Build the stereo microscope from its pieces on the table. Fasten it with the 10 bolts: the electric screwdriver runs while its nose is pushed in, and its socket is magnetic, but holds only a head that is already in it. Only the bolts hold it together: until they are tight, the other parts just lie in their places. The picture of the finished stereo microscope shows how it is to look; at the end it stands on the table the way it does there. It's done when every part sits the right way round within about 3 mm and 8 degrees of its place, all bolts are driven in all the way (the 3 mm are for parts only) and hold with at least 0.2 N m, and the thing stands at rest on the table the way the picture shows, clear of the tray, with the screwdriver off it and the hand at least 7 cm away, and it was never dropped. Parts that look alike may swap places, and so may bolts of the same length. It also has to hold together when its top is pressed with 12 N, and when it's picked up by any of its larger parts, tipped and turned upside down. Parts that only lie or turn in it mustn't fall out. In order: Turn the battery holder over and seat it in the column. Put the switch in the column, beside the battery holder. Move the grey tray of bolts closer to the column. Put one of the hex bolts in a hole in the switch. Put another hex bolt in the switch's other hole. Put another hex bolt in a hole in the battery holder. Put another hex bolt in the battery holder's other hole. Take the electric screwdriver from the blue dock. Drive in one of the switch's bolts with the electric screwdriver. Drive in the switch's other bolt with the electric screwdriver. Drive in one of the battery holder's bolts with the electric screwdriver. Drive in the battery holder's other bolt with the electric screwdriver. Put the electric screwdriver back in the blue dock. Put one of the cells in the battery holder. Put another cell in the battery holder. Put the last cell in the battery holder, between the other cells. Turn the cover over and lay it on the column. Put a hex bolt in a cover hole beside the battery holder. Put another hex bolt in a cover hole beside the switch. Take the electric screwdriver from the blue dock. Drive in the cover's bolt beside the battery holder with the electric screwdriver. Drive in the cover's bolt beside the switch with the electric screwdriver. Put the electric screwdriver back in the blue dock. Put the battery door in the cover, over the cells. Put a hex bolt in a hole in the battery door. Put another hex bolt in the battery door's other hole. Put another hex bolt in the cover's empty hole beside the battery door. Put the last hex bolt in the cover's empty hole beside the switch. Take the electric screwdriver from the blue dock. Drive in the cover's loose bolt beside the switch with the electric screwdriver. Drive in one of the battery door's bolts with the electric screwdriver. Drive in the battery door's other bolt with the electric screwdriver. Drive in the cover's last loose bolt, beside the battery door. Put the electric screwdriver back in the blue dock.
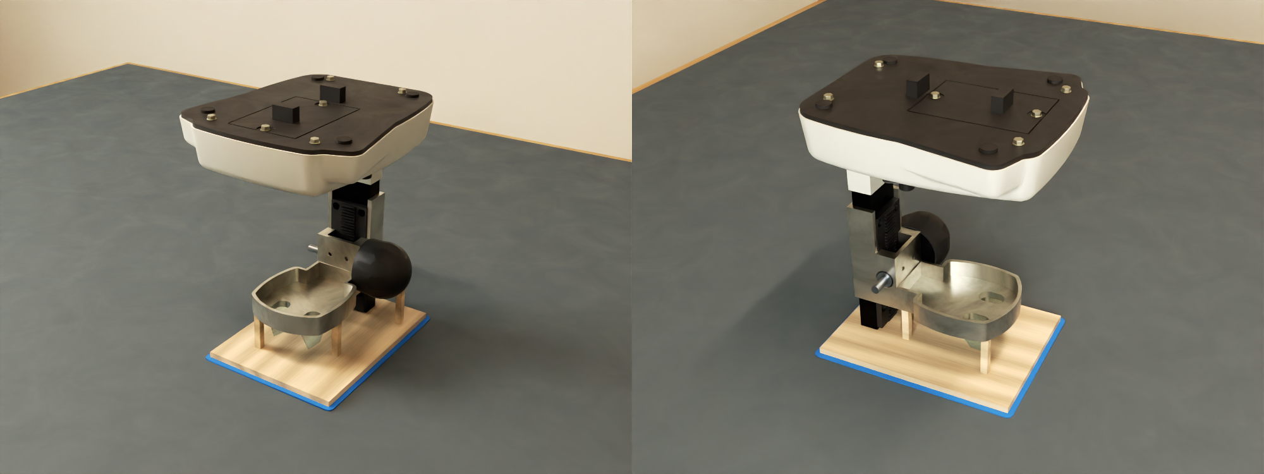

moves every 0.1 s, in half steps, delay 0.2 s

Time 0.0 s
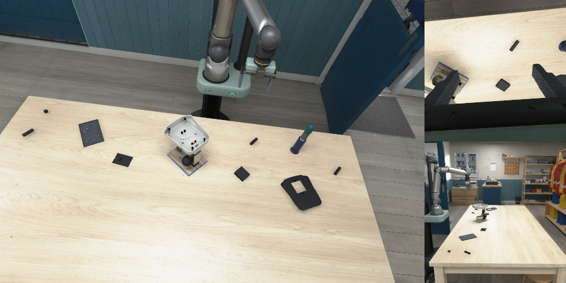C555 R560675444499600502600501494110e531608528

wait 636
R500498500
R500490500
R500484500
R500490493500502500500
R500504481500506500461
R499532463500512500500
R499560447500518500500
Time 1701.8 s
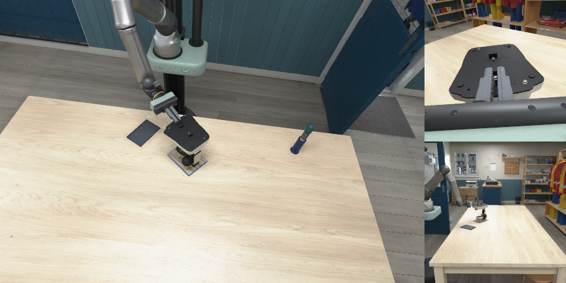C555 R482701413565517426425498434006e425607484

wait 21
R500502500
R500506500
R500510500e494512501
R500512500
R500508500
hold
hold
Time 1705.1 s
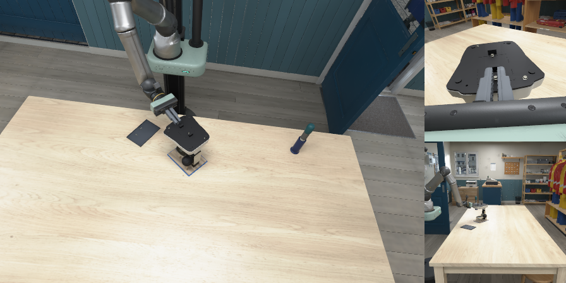C555 R482704412565516426425498434006e424610483

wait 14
R500502500500500500514
R500502500500500500509
hold
hold
R500500500
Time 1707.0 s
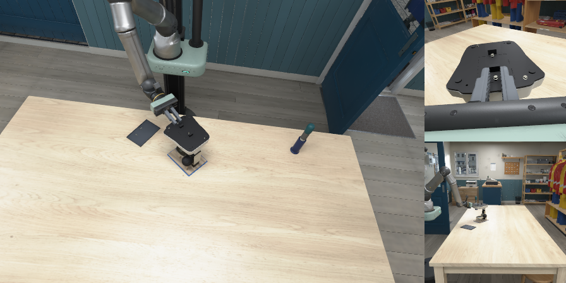C555 R482704412565516426425498434015e424610483

hold
hold
hold
hold
hold
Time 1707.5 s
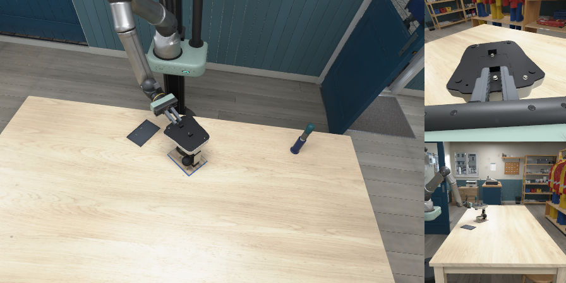C555 R482704413565516426425498434015e424610483

hold
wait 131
R500498500
R500492500
R500484500
R498478501499500505500
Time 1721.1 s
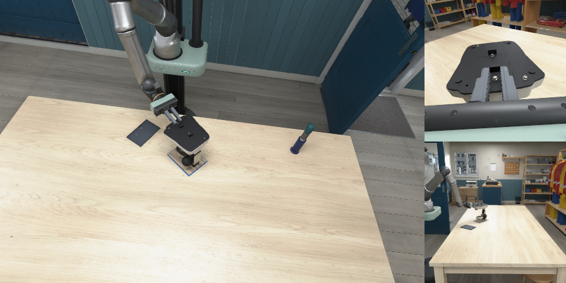C555 R482703412565516426425498434015e424609483

R497472502496496516500
R490470503491492531500
R479472508485488549500
R467484511480482561497
R456500512478478564507
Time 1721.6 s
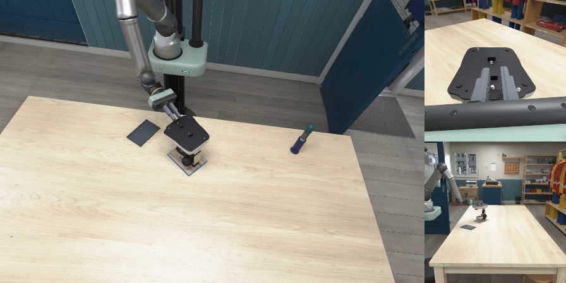C555 R480696413564526428432476431015e430599493

R449514512481474565500e515480537
R450522514482470564500
R451526515481468562500
R452532513483466561500
R454536513486464559500
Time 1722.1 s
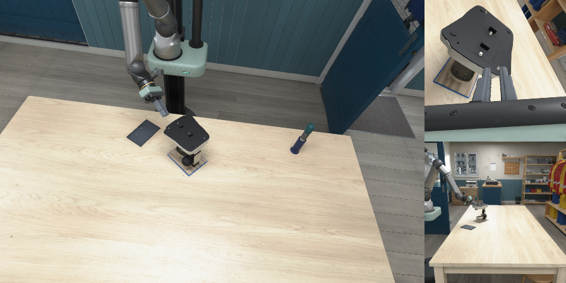C555 R467700417558550436480432429012e435593502

R455536515487460557500
R455536515486458555500
R455538515489454556500
R458540516491452555500
R457540514491450552500
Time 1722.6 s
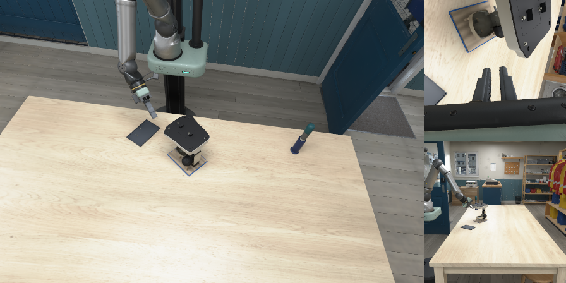C555 R455709421549569447539428442012e435593501

R455542515495446550500
R457542514496444549500
R459542513497442546500
R459542513500440542500
R462544514502440538500
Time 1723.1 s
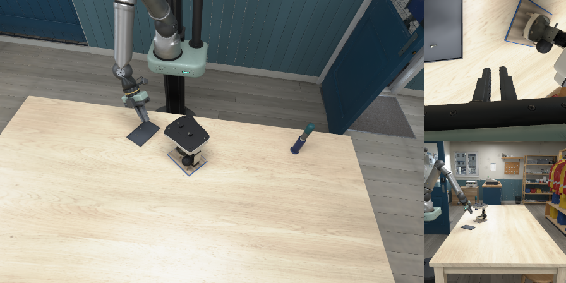C555 R443720425534587463589458482012e436595497

R464546514504440537500
R464546514505438536500
R466546513508436533500
R468548512510436529500
R470550513512434528500
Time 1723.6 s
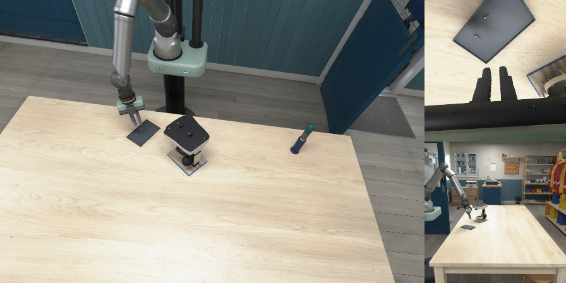C555 R432733428517597481592491538012e438601489

R476548510513436525500
R481546507515440521500
R487538505513450518500e530532464
R493526504509466511500
R497512502505482504500
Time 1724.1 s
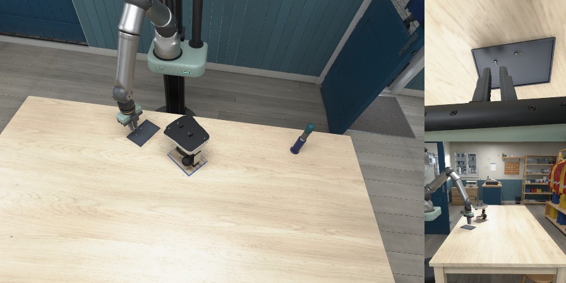C555 R425746430500600499555501584012e443610477

R497506502
hold
hold
hold
hold
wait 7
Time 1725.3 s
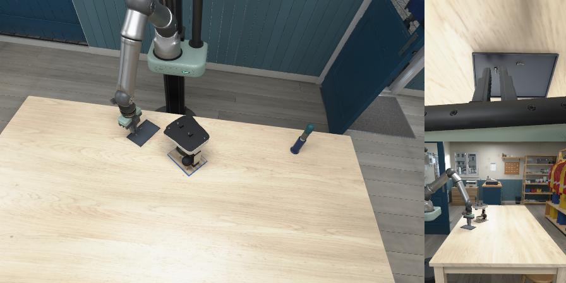C555 R424748431497600502544500590012e445613474

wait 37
R500500500501500502503
R500504500
R502510499500498500495
R500520500
R500530500
R500530500
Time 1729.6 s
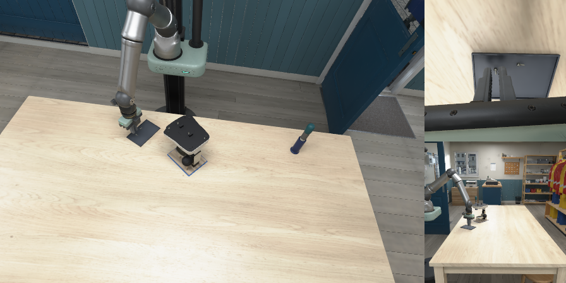C555 R424750431497600502544500590010e445614473

R500522500
R501516502
R500510500
R500506500
hold
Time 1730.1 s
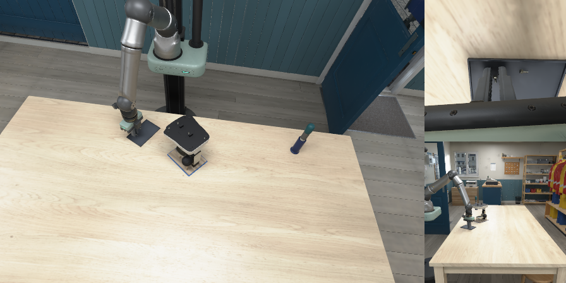C555 R424756431497600502544499590010e444618470

R500502500500498500500
hold
R500502500500500500500
hold
hold
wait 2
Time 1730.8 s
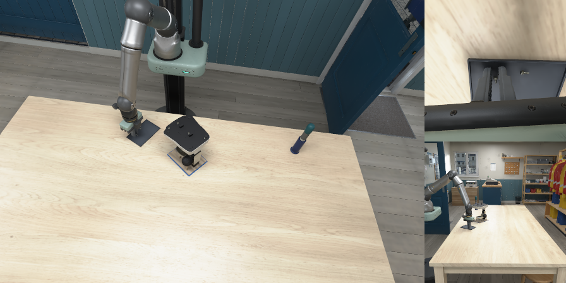C555 R424756431497600502543500590010e443619470

hold
hold
hold
hold
hold
hold
hold
hold
hold
hold
hold
hold
hold
hold
hold
hold
hold
R501500502
R501498502
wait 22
R500500500500500500490
hold
hold
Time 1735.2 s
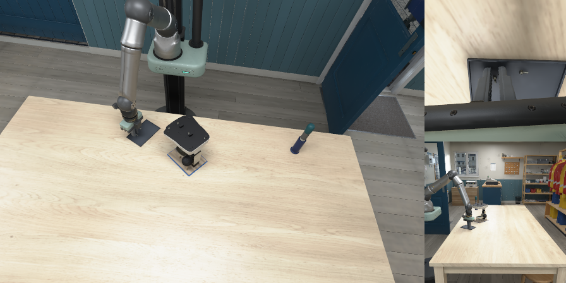C555 R424756431497600502543500590005e444619470

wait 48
R500498500
R500490500
R500482500
R502468499496496505500
R505454497493490509500
R516438495488480519500
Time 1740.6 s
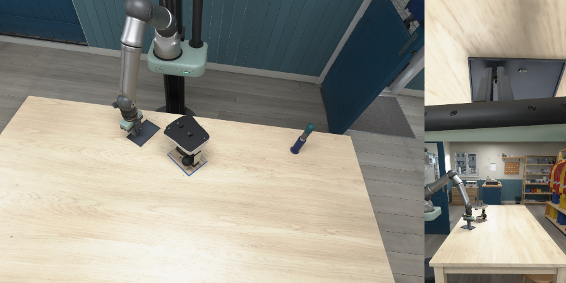C555 R424754431497600502543500590006e444617471

R525428492483472526500
R541422490482468532500
R549422489482468536500
R554426489483468538500e638476564
R554432489485470537500
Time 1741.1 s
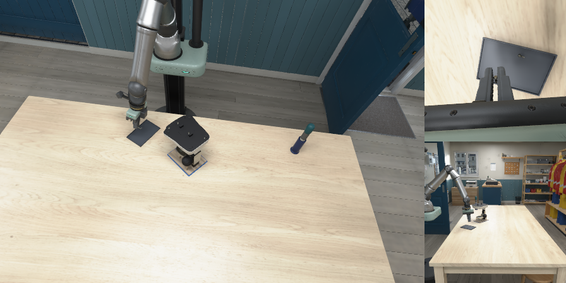C555 R431734429476596484518521596006e469602486

R553438487488474538500e628502566
R557440487490474538500
R558442489491474540500e625526572
R567438488492474545500
R574434488492474549500
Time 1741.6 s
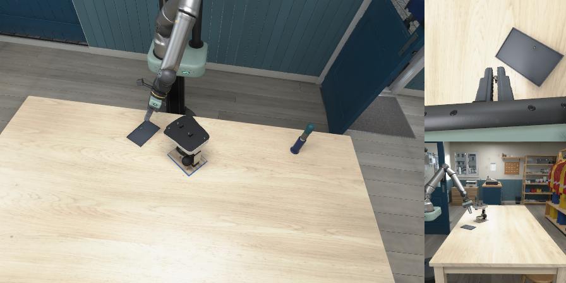C555 R445718426455582465486532594006e496601500

R581434487491476552500
R585438487492478553500
R590444486493480555500
R590454486496482556500
R583478488498484555500
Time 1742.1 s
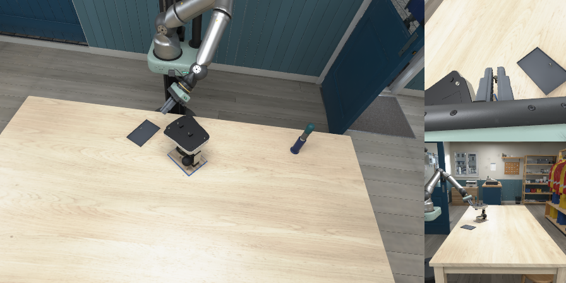C555 R466700423435554447451524584006e527615524

R574502491497488550500
R550520494498492536500
R523530496499496522500
R508526498
R503514501
